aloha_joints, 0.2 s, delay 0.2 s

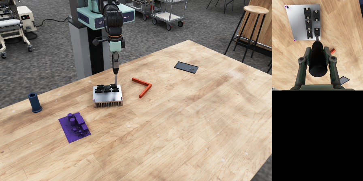R joints 25 90 62 62 1 -90 -86, 578 -247 189, 0 1 -100, -87 49 0, 33. Torso joints 685. Base. Camera 1345 -762 723, -60 52 -61, 63 78 4
[0.444, 1.572, 0.062, 0.062, 0.019, -1.579, -1.502, 0.34, 0.685, 0.000, 0.000, 0.000]

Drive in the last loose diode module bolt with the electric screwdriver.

[0.444, 1.564, 0.063, 0.063, 0.020, -1.574, -1.503, 0.15, 0.685, 0.000, 0.000, 0.000]
